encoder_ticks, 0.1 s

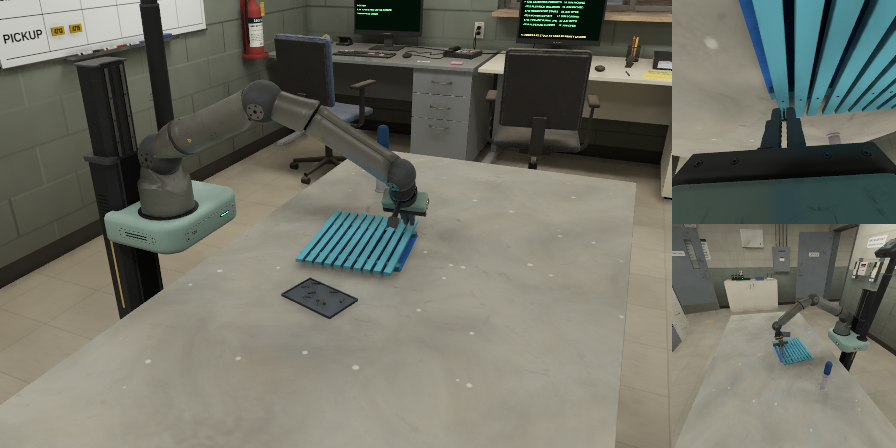R joints 2 58 19 68 26 59 -104, 672 220 54, -8 61 -79, -99 -13 0, 6. Torso joints 432. Base. Camera 1154 -1168 725, -41 81 -42, 90 44 -2
2076,2705,2259,2820,2343,2716,867,6,432,0,0,2048

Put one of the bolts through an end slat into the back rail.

2076,2706,2259,2820,2342,2716,866,0,432,0,0,2048
